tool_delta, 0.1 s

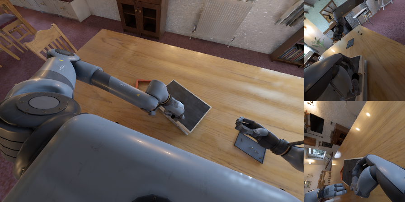R 382 455 125, -96 -5 28, 20 58 79, 0, tips 17 39 108, 24 50 109, 6 44 72, -13 41 64. L 120 546 192, 3 100 -1, -97 4 25, 9, tips 17 -28 108, 25 -62 109, 6 -44 71, -13 -41 63. Base. Head 21 62. Camera 648, 0 88 47, 100 0 0

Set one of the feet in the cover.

R500500500500500500501t500501500i500499499m500500499r500500500 L462531500500499485497t500499500i500502499m500500500r500500500 B500500500
